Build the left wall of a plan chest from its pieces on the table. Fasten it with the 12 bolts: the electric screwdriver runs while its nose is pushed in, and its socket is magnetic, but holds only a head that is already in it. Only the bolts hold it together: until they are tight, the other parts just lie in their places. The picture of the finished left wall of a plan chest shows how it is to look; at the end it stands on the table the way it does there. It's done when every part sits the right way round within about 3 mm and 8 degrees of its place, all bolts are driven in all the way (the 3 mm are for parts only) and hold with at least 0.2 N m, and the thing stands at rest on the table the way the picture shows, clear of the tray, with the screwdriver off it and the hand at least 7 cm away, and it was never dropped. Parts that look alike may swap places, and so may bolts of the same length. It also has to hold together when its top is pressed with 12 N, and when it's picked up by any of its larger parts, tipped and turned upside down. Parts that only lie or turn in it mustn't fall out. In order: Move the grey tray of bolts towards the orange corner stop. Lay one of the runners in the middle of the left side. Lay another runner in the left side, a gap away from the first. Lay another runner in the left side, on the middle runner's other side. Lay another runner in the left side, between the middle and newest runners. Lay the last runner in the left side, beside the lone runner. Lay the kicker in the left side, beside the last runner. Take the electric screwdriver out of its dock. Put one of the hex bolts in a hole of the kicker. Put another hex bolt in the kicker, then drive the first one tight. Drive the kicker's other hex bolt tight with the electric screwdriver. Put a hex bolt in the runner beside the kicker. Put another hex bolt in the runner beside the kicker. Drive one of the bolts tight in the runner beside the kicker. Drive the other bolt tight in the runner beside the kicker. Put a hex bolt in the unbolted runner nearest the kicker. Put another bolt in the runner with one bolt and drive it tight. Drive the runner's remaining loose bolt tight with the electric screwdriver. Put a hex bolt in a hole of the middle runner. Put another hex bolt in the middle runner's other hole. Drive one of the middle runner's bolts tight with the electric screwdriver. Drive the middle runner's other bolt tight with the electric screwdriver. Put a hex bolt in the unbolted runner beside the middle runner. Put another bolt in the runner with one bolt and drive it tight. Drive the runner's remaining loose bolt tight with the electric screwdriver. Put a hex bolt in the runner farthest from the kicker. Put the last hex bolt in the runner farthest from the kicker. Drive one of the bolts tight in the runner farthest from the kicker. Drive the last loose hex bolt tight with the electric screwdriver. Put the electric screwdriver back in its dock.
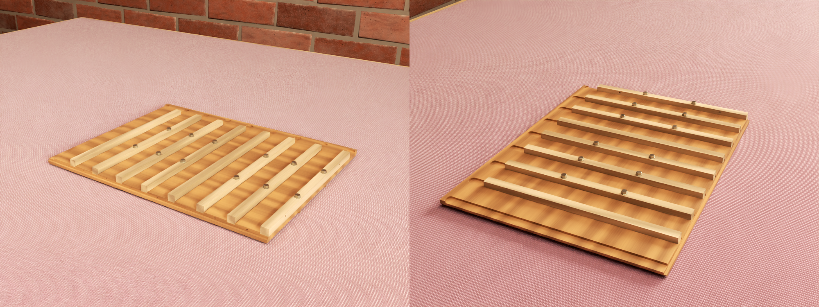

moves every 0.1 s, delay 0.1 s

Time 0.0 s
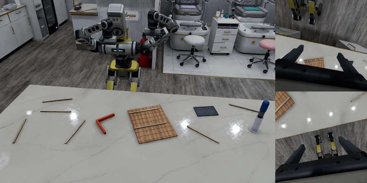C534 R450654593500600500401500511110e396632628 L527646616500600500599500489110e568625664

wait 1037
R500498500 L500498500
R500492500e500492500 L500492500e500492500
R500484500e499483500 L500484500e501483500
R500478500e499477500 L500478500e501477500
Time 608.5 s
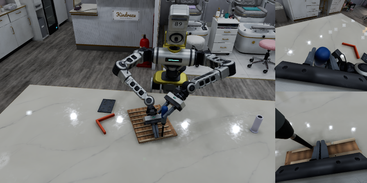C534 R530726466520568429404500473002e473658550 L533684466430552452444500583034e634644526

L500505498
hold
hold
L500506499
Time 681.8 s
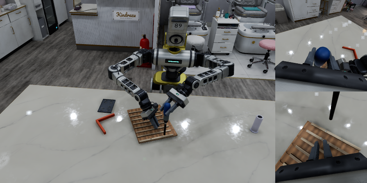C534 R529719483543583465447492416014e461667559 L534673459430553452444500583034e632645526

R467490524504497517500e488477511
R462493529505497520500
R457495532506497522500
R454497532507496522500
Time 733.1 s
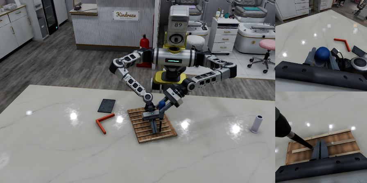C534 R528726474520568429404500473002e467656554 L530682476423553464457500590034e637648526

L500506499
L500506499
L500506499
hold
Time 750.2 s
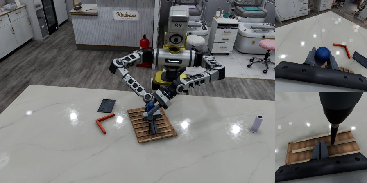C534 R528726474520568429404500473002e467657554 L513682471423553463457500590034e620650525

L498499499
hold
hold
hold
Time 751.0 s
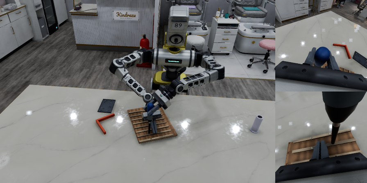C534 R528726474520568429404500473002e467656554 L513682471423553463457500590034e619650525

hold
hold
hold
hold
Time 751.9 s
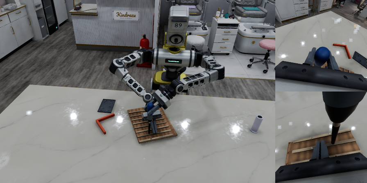C534 R528726474520568429404500473002e467656554 L513682471423553463457500590034e619650525

hold
hold
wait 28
L501500501
L501500502
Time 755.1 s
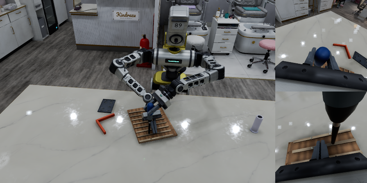C534 R528726474520568429404500473002e467656554 L513682471423553463457500590034e619650525

L501500502
hold
hold
L500500500
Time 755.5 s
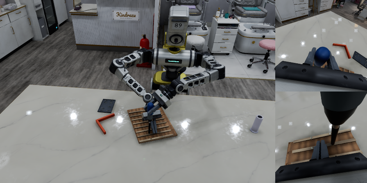C534 R528726474520568429404500473002e467657554 L513682472423553463457500590034e620649525

hold
L499500499
L499500498
hold
hold
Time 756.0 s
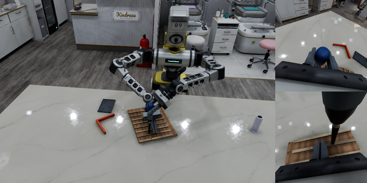C534 R528726474520568429404500473002e467657554 L513682471423553463457500590034e619650525

hold
hold
hold
hold
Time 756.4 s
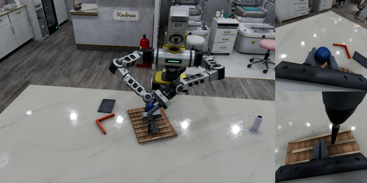C534 R528726474520568429404500473002e467657554 L513682471423553463457500590034e619650525

hold
hold
hold
hold
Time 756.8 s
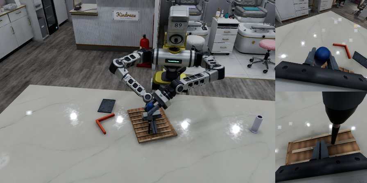C534 R528726474520568429404500473002e467657554 L513682471423553463457500590034e619650525

hold
hold
hold
hold
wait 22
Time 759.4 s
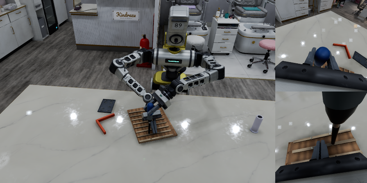C534 R528726474520568429404500473002e467657554 L513682471423553463457500590034e619650525

hold
hold
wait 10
L500500499
L500501499
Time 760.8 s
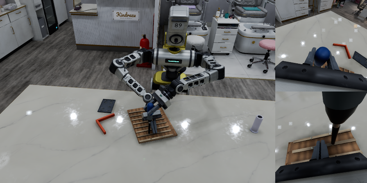C534 R528726474520568429404500473002e467657554 L513682471423553463457500590034e619650525

L500502500
L500502500
L500502499
L500503499
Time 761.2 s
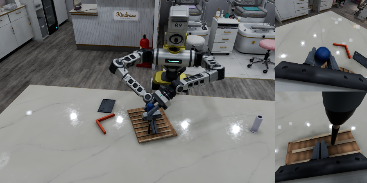C534 R528726474520568429404500473002e467657554 L513682471423553464457500590034e619650525

L500504500
L500506500
L500506500
L500506499
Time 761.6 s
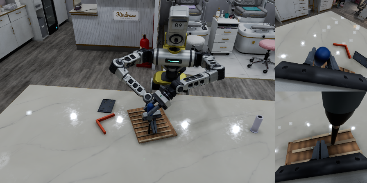C534 R528726474520568429404500473002e467657554 L513683471423553463457500590034e619650525

L500506499
hold
hold
hold
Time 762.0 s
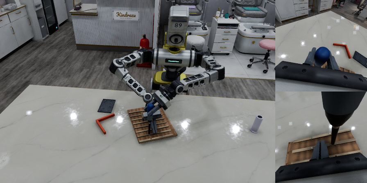C534 R528726474520568429404500473002e467657554 L513683471423553463457500590034e619650525

L500506499
hold
hold
hold
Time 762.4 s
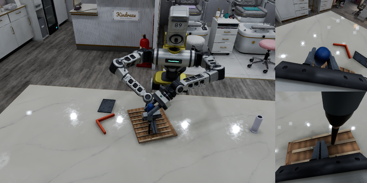C534 R528726474520568429404500473002e467657554 L513683471423553463457500590034e619650525

hold
hold
hold
hold
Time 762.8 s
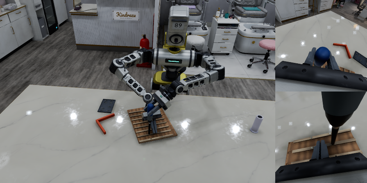C534 R528726474520568429404500473002e467657554 L513683471423553463457500590034e619650524

hold
L500506499
hold
L499506499
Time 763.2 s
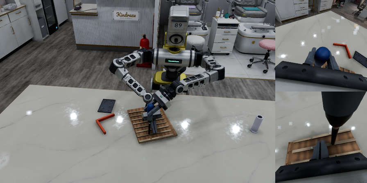C534 R528726474520568429404500473002e467657554 L513683471423553463457500590034e619651524

hold
L499506500
L500506500
hold
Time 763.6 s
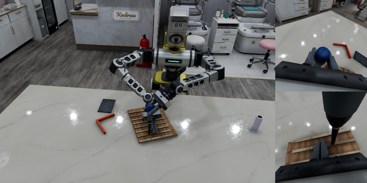C534 R528726474520568429404500473002e467657554 L513683471423553463457500590034e619650525

hold
hold
hold
L500506499
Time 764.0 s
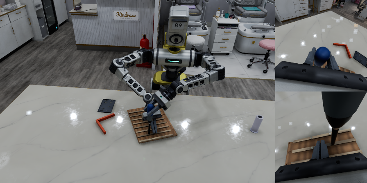C534 R528726474520568429404500473002e467657554 L513684471423553463457500590034e619651524

hold
L500506499
hold
L500507499
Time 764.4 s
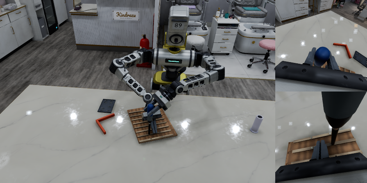C534 R528726474520568429404500473002e467657554 L513684471423553463457500590034e619651524

hold
L500506499
hold
hold
